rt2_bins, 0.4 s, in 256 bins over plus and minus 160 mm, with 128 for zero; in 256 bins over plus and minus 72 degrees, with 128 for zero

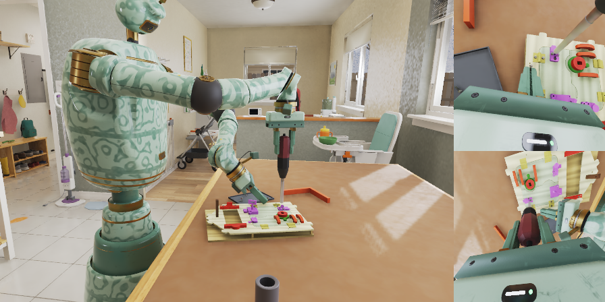R 577 -54 223, 1 -1 -100, -96 -26 -1, 34. L 515 -15 38, 68 10 -73, 14 -99 -1, 2. Base. Camera 536 -992 410, -15 97 -20, 99 15 0

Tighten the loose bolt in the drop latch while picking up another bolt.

0 128 130 128 128 128 128 198 128 128 128 128 128 128 255 128 128 128
